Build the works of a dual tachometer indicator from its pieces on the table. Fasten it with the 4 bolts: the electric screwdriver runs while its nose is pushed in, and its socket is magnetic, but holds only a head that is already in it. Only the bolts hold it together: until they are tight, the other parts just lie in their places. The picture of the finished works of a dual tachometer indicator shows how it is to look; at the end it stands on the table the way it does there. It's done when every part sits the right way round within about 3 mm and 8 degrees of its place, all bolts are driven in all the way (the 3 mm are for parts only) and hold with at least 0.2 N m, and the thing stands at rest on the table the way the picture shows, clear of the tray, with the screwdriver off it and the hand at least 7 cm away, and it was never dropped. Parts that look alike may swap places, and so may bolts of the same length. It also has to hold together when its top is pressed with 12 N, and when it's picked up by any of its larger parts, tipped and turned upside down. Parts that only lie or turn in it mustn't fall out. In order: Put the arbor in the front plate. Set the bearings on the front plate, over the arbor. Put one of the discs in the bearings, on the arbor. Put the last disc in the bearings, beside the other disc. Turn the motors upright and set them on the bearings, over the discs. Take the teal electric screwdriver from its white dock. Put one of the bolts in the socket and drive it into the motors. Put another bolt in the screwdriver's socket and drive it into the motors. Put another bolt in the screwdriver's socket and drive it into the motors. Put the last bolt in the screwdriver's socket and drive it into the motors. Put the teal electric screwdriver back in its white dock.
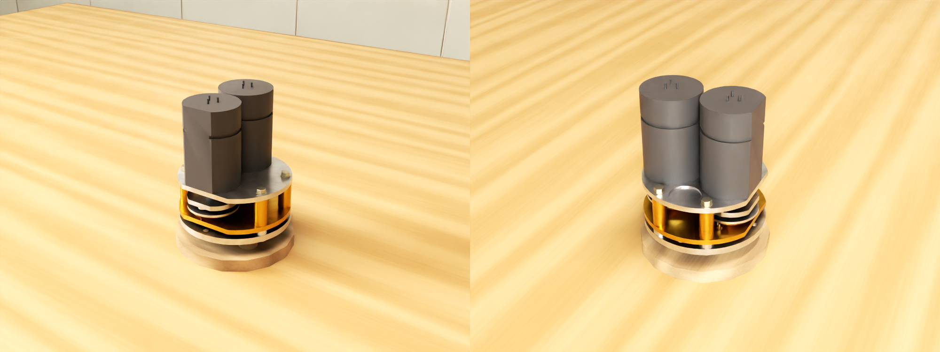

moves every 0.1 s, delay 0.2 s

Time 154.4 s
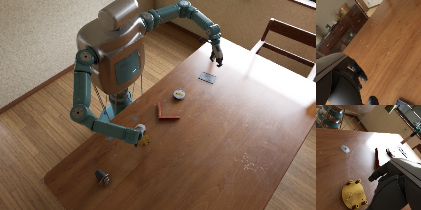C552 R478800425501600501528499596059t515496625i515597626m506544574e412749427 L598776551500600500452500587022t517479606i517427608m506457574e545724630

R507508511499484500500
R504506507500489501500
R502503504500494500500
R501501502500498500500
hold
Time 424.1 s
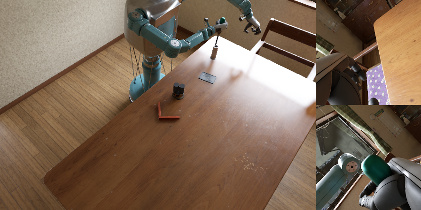C552 R617744631529499596596501471000t513538624i518544622m506543576e525740547 L677776634500600501406500535026t516482607i516425607m506456574e616728705

B505497499
B506496499
B507496500
B508495500
B508495499
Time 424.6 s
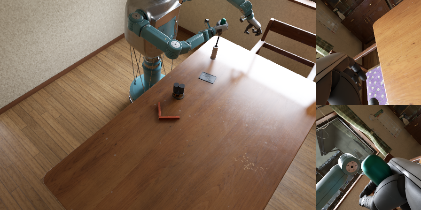C552 R618744628529499596596501471000t513538624i518544622m506543576e526740544 L678776630500600501406500535026t516482607i516425607m506456574e617728701

B508494499
B508494499
B509494500
B509495500
B508495499
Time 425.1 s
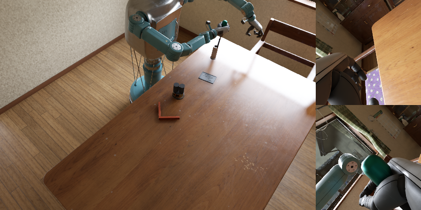C552 R619744622529499596596501471000t513538624i518544622m506543576e527740538 L680776624500600501407500536026t516482607i516425607m506456574e619728696

B508495499
B507495499
B507496500
B506496500
B505497500
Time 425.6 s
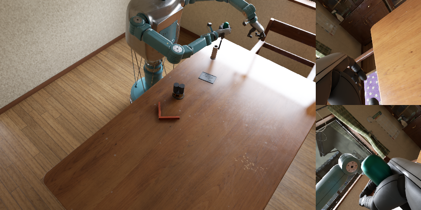C552 R620744617529499596596501471000t513538624i518544622m506543576e528740534 L681776619500600501407500536026t516482607i516425607m506456574e620728691

B504497499
B503498499
hold
hold
hold
